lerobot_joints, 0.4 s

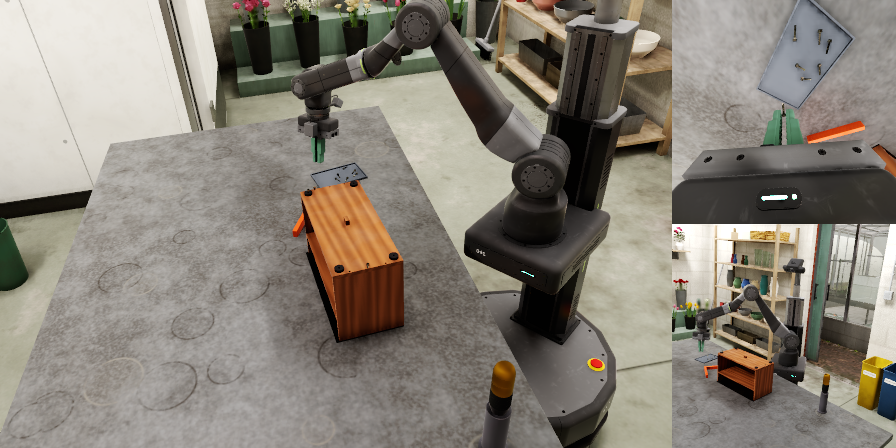R joints 71 49 63 10 68 95, 233 -584 83, 16 3 -99, -18 98 0, 6. Torso joints 355. Base. Camera 1167 478 867, -55 -60 -59, -69 72 -8
{"j1.pos": 70.7, "j2.pos": 49.0, "j3.pos": 62.8, "j4.pos": 10.3, "j5.pos": 67.7, "j6.pos": 95.2, "grip.pos": 5, "t1.pos": 355.0, "forward.pos": 0.0, "left.pos": 0.0, "turn_left.pos": 0.0}

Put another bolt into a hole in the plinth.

{"j1.pos": 72.3, "j2.pos": 41.7, "j3.pos": 64.2, "j4.pos": 30.0, "j5.pos": 76.8, "j6.pos": 84.3, "grip.pos": 0, "t1.pos": 355.0, "forward.pos": -0.1, "left.pos": 0.0, "turn_left.pos": 0.0}
